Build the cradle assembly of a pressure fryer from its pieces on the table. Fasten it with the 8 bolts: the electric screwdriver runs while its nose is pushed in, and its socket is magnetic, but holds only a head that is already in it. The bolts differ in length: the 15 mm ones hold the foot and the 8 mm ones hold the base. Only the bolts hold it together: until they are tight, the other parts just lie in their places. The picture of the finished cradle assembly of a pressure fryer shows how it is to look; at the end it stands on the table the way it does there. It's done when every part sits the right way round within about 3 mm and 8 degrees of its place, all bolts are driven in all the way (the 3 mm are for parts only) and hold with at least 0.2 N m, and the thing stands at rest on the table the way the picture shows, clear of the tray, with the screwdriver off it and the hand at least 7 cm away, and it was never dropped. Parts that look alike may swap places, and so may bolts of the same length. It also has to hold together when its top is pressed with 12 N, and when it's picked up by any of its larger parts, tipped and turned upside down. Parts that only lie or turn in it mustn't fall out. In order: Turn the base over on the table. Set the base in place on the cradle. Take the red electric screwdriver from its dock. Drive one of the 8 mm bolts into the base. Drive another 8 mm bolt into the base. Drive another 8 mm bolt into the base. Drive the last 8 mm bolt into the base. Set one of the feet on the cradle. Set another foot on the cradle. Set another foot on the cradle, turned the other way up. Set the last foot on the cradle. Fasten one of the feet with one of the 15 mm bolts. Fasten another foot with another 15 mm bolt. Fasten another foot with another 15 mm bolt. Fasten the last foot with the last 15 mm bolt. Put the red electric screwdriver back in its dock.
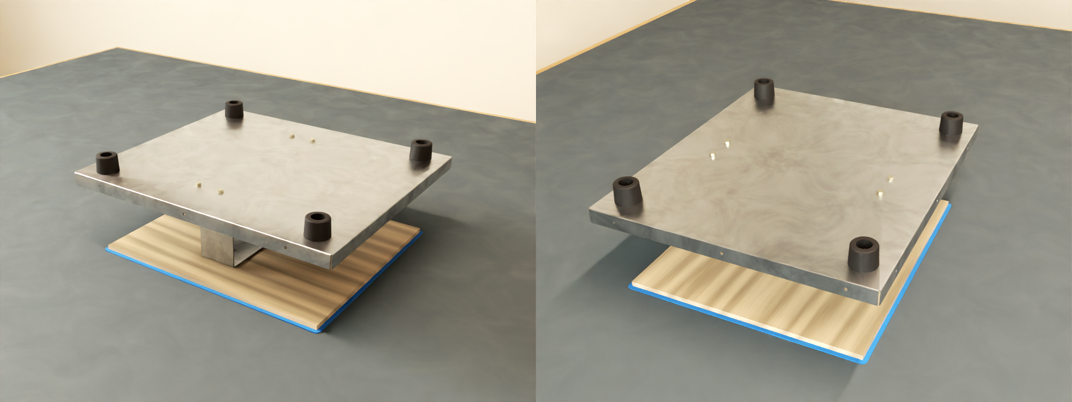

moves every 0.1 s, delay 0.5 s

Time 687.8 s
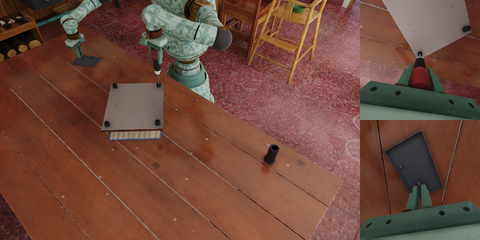C548 R343738599501600500455500411008e381671659 L470682505499600500424500565037e539643487

hold
hold
hold
hold
hold
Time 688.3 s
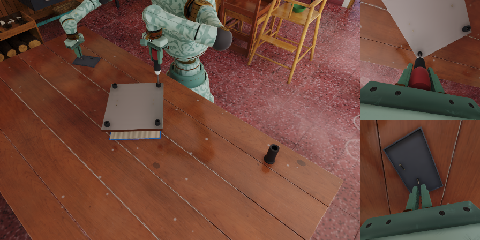C548 R343738599501600500455500411008e381671659 L471682505499600500424499565037e539643487

hold
hold
hold
L501504500
hold
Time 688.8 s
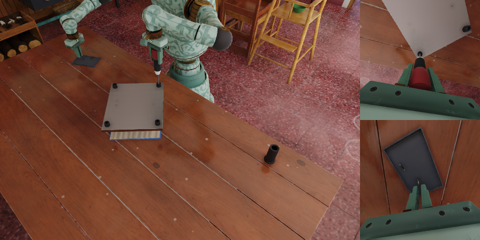C548 R343738599500600500455500411008e381671659 L471683505499600500424499565037e539643487

hold
R500499500
hold
hold
hold
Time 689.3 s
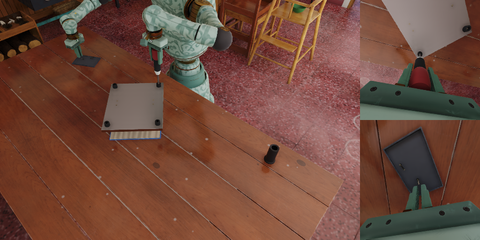C548 R343738599501600500455500411008e381671659 L471683505499600500424499565037e540644487

hold
hold
hold
hold
hold
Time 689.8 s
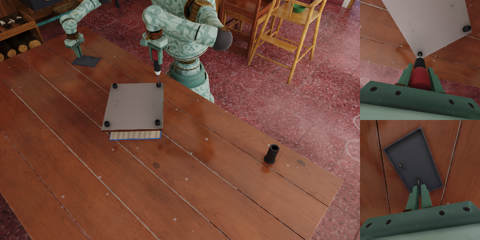C548 R343737599501600500455500411008e381671659 L471683505499600500424499565037e540644487

hold
hold
hold
hold
hold
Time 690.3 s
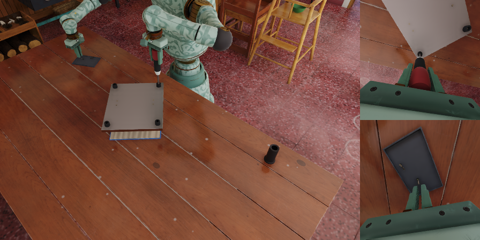C548 R343737599501600500455500411008e381671659 L471683505499600500424499565037e540644487

hold
hold
hold
hold
hold
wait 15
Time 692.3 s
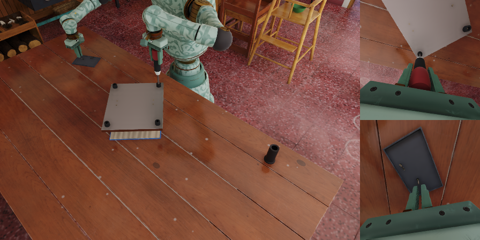C548 R343737599501600500455500411008e381671659 L471683505499600500424499565037e540644487

hold
hold
hold
hold
hold
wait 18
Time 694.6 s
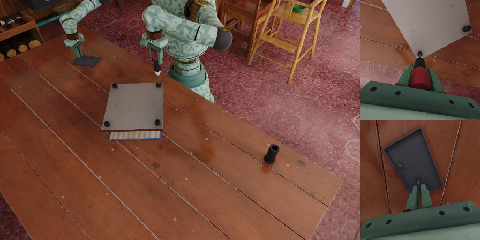C548 R343737599501600500455500411008e381671659 L471683505499600500424499565037e540644487

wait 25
R501501500500501500500
R503503500500503500500 L500500501
R504506499500504500500 L500499501
R504507500500504500500 L500499501
R504507500500504500500 L501501501
R502505501 L501503501
R501505501 L502505501
R500505501
R501504501 L501504501
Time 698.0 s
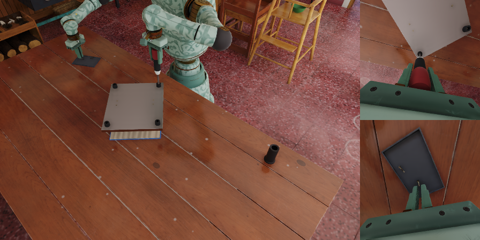C548 R344739598501600500451500413008e381672659 L470682505499600500424500565037e539643487

hold
hold
R500500500
hold
hold
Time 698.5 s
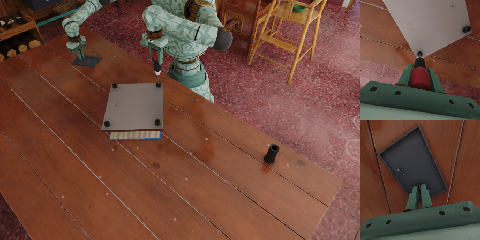C548 R345743599501600500449500414008e381674660 L471683505499600499424499565037e540644488

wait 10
L501500500
R499500499500500500497 L500495500
L500490500
L500486501
L498478503
L495474505
L486474513
L476476523
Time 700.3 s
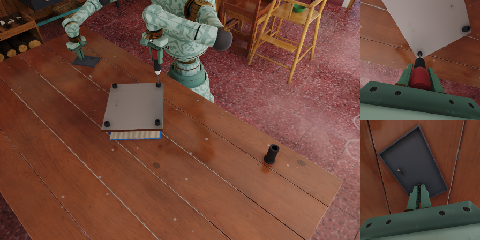C548 R345743599501600500449500414002e381674659 L471682505499600500424499565037e539643487

L467477529
L464476531
R500496501 L464476531
R501491500 L465478531
R506482497496501496500 L464482532
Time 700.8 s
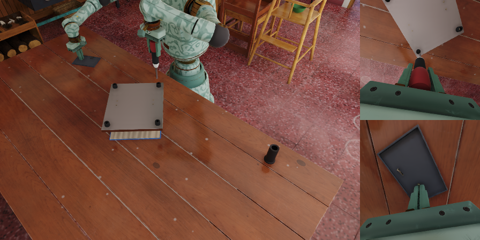C548 R345743598501600500449500414002e381674659 L468672508499600500424499565037e534638487

R513475493491502490500 L463486532
R521466488486503483500 L462491532
R527459483482503477500 L461496533
R529454480480503474500 L461500533
R530452479479504473500 L461501533
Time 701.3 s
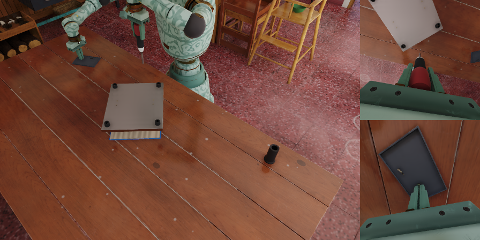C548 R345741598501600500449500414002e381673660 L450660524500600500424500565037e510629491

R534455479479504472500 L461500533
R539459478479503471500e506520505 L461500533
R545467476479502471500 L463500530
R549476475480502471500 L467500527
R550485474480502471500 L476499520
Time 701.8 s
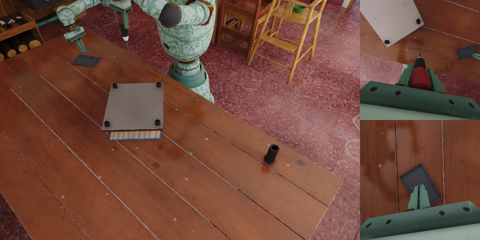C548 R356723591530592474444495417002e380670665 L430657541500600500424500565037e486624502

R548491474480502471500 L485499513
R544494474484501476500 L493499506
R540494475489501483500 L498499502
R536496476493501490500
R533498478
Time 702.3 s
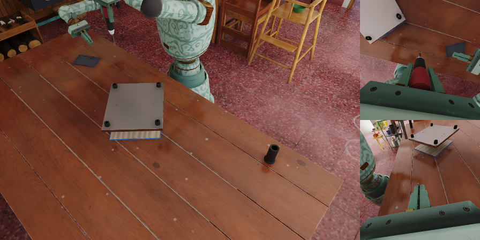C548 R379702578568546442436496423002e386685667 L409658559500600500424500565037e466622521

R525499483
R517499488
R509499493
hold
hold
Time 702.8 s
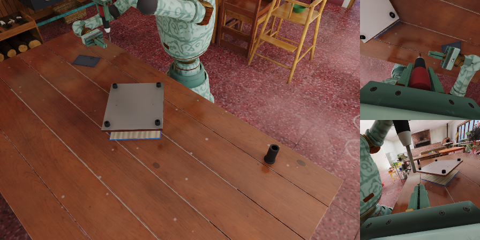C548 R400700565575509435434500425002e395700662 L406658561499600500424499565037e465622523

R501500501
hold
hold
hold
hold
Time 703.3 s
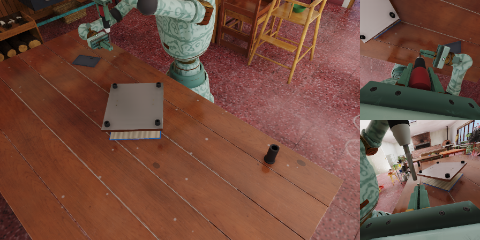C548 R406700560575509435434500425002e396702660 L406658561499600500424499565037e465622523

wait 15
L500499500
L500501500
L500503499
L499503499
L499503499
L500503500
L501502500
L502502501
L501502501
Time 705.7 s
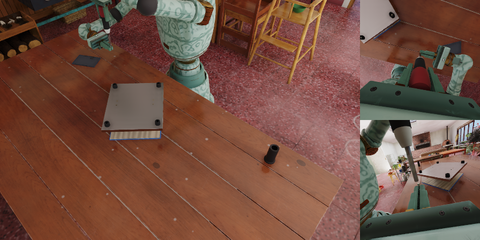C548 R406700560575509435434500425002e396702661 L405659561499600500424499565037e465623523

L501502501
L500502500
L501503500
L501503500
R501497500 L501503501
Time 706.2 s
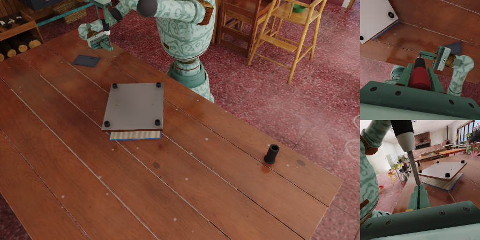C548 R406700560575509435434500425002e396702661 L405661560499600500424499565037e464624522

R501497500499500499500 L501503501
hold
R501498500498500498500
R501497500498500497500 L501501500
R501497500498500497500
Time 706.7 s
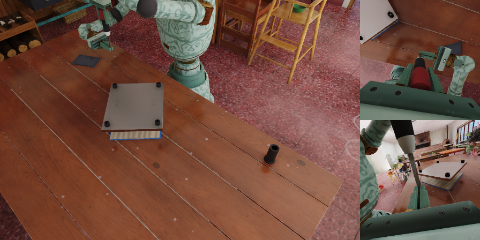C548 R406700560575510435434500425003e396702661 L405662560499600500424499565037e464625522

R500497500498500498500
R500498500498500498500 L501500501
L501497501
L501496501
hold
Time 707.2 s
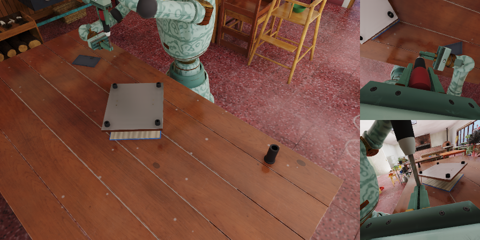C548 R406700560575507435434501425002e397703660 L405663560499600500424499565037e464625522

hold
hold
hold
hold
hold
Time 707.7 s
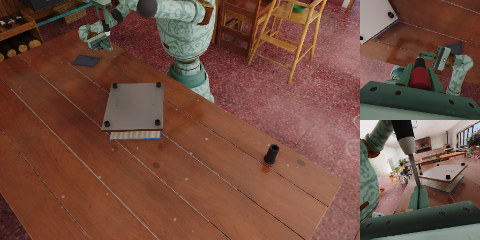C548 R406699560575504435434501424002e397703660 L405662560499600500424499565037e464625522

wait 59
R501500500500500501507
L501499501
hold
hold
hold
hold
hold
hold
hold
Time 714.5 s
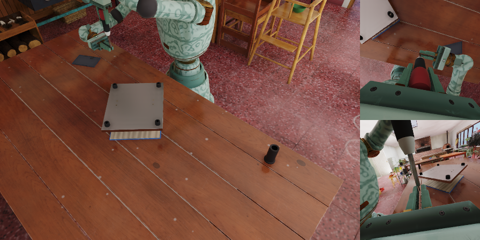C548 R406700560575504434434500425008e397703660 L405662560499600500424499565037e464625522

hold
R500499501
R496499504 L501493500
R491499509 L502486498
R482498517 L508485489
R473498523 L515489477
R466498528 L521492465e522501473
R465498530e490487510 L524495458
R465498530 L526497455
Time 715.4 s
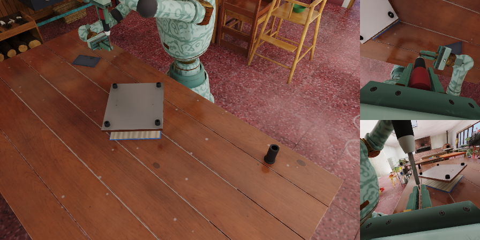C548 R404700561575504434434500425008e397703660 L405661560499600500424499565037e464625522

R468496527 L529496454
R476500521 L530499451
R484499513 L527499449
R493499507 L527500451
L528500453
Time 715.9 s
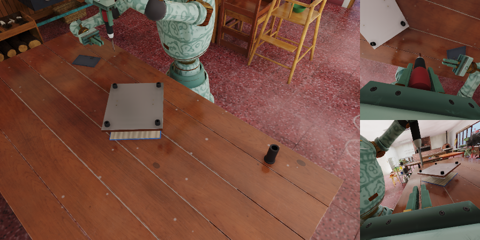C548 R388699574575504434434500425008e393699666 L413657544499600500424499565037e474623512

L528501454
R501500500 L527502453
L527503453
L528504453
L529505452
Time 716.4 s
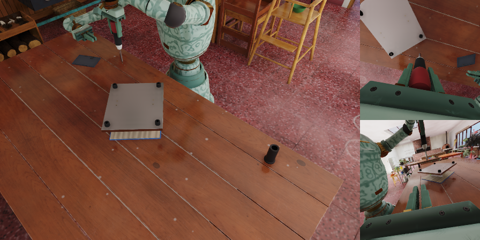C548 R379698582575504434434500425008e390692668 L429657516499600500424499565037e497623497

L530506451
L530508452
L529510454
L528511454
L528510453
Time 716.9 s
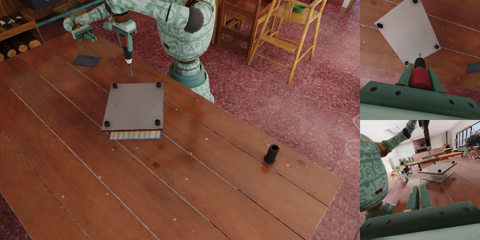C548 R379699582575504434434500425008e390692668 L442659493499600501424499565037e510625492

L528509453
L527508453
L525507455
L523506458
L517507468
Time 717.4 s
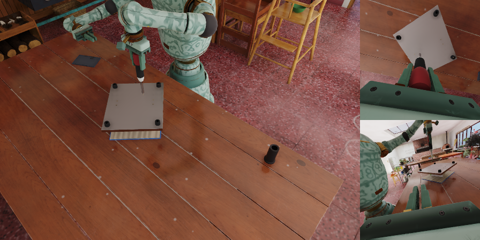C548 R379699582575504434434500425008e390692668 L457665468499600501424499565037e523629489

L511507480
L505506490
L501504497
L500502500
L501501501
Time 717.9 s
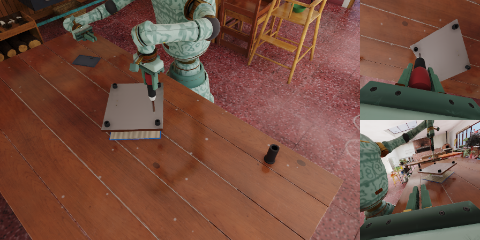C548 R379699582575504434434500425008e390692668 L470670445499600501424498565037e526631488

L501500502
hold
hold
L500498501
hold
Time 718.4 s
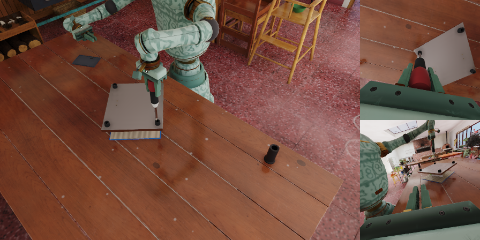C548 R379699582575504434434500425008e390692668 L472674441499600500424499565037e525633488

hold
hold
hold
hold
hold
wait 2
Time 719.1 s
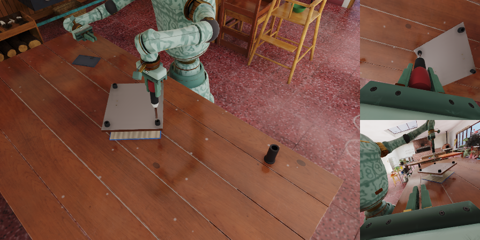C548 R379699582575504434434500425008e390692668 L472674441499600500424499565037e526633488

hold
hold
hold
hold
hold
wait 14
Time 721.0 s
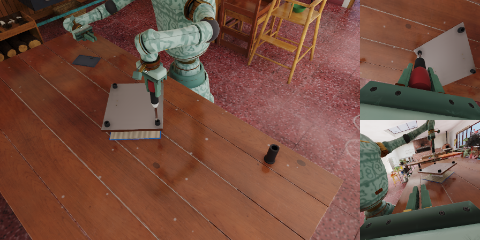C548 R379699582575504434434500425008e390692668 L472674441499600500424499565037e526633488

hold
hold
hold
hold
hold
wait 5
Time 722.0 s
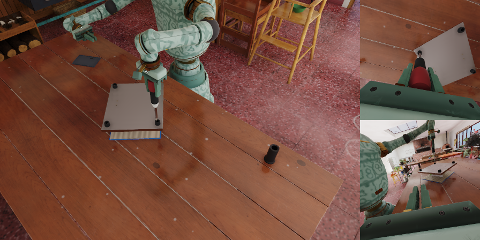C548 R379699582575504434434500425008e390692668 L472674441499600500424499565037e526633488

hold
hold
hold
hold
hold
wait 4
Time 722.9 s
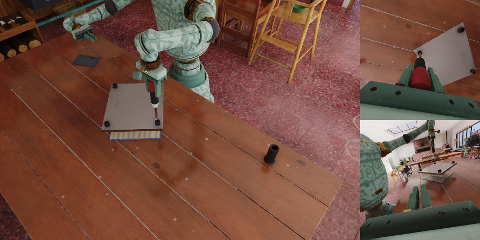C548 R379699582575504434434500425008e390692668 L472674441499600500424499565037e526633488

hold
hold
hold
hold
hold
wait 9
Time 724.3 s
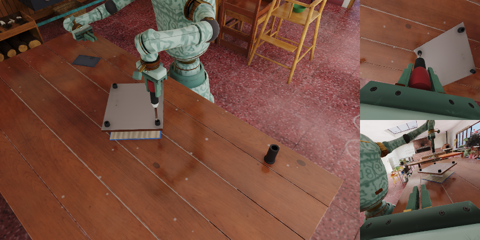C548 R379699582575504434434500425008e390692668 L472674441499600500424499565037e526633488

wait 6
R500500501 L501499501
R498501502502500505500 L501502501
R494503504504499511500 L501505502
R488505508507498521500 L501506502
R483509512510497529500 L501505501
R480513515513495534500 L501503501
R478516516514493536500 L501501501
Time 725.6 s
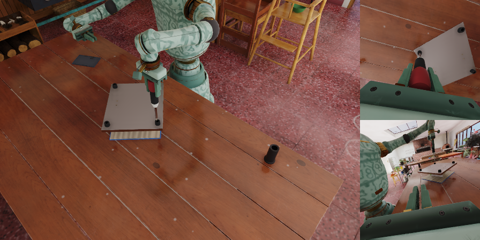C548 R379699582575504434434500425008e390692668 L472674441499600500424499565037e526633488

R478519516515492536500 L501500501
R480521515516490536507
R481522514518489535500 L501499501
R482523513519488534500 L502499501
R483523512520487532500 L502500501
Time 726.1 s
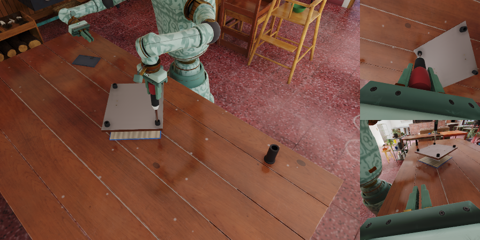C548 R372703586569543442441486420008e384682671 L472678441499600500424499565037e527635488

R485522511520487529500
R489522509516489522500 L500499501
R493525507511493514500
R496529505506497507500
R498530503
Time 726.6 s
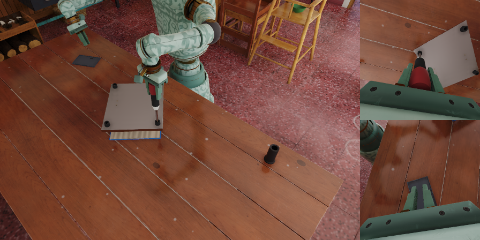C548 R362715594532591473469483407015e381670671 L472678441499600500424499565037e528635487

R499525502
R500517501e503513500
R501509501
hold
hold
